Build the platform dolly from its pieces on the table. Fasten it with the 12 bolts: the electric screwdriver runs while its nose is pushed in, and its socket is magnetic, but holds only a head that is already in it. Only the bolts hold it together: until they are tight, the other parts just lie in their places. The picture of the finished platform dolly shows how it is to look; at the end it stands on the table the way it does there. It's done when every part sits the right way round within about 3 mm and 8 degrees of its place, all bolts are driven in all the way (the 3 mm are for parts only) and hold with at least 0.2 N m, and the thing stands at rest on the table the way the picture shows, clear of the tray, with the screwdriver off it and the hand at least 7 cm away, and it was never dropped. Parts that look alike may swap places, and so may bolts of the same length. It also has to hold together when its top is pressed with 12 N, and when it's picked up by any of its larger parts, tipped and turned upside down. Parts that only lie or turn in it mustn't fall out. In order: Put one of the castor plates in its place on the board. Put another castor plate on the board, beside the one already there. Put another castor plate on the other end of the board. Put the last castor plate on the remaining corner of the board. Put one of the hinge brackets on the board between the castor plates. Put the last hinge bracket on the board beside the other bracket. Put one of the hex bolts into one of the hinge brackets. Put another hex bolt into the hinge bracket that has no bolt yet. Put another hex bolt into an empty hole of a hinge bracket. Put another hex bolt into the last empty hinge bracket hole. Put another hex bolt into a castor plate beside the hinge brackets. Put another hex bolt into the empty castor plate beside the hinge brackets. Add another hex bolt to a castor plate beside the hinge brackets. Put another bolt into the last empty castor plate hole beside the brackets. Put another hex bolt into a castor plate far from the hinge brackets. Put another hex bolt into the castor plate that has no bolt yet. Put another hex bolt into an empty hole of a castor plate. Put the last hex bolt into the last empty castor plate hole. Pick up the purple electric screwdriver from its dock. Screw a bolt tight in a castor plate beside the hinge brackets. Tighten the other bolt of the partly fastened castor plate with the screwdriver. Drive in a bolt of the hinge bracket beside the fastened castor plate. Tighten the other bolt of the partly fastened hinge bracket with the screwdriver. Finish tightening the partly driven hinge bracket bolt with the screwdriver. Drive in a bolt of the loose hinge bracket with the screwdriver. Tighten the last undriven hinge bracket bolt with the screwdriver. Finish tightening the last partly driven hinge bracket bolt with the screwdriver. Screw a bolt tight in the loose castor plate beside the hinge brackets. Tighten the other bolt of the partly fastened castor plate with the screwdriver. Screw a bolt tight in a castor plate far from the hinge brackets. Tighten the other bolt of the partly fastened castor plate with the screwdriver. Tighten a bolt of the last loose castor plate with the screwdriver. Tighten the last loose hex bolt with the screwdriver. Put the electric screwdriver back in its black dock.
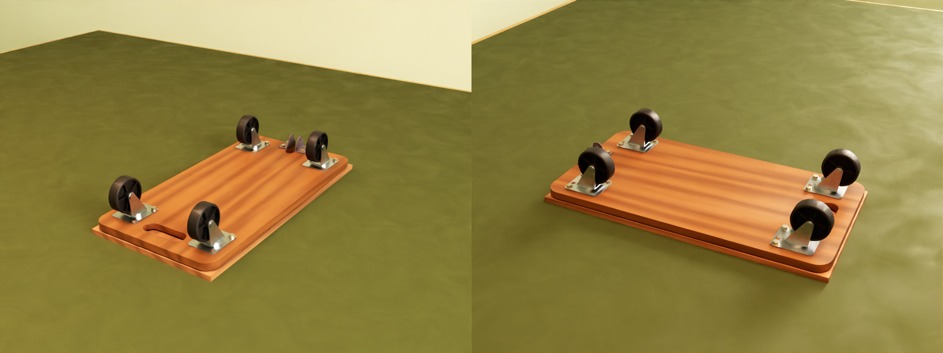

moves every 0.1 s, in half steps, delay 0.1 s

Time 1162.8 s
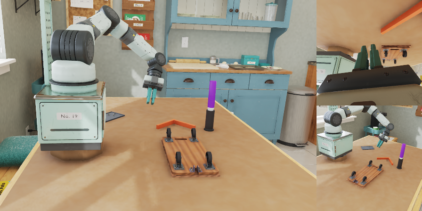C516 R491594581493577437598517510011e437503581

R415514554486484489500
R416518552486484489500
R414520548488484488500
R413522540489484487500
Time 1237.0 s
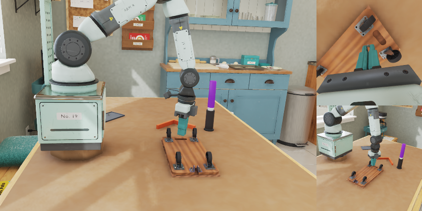C516 R524609517494600503543500590006e503472511

hold
hold
hold
hold
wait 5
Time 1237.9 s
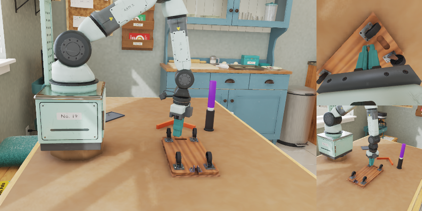C516 R524609517494600503544500590006e503472511

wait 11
R500502500
R496510500
R494518501
R492520502
R493518503
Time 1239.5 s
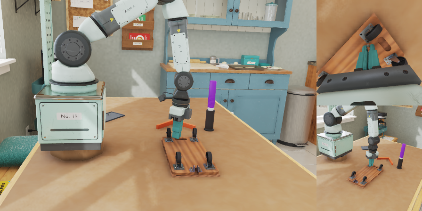C516 R523612517494600503544500590006e505474511

R495514503
R496512502
R498508501
R500504500
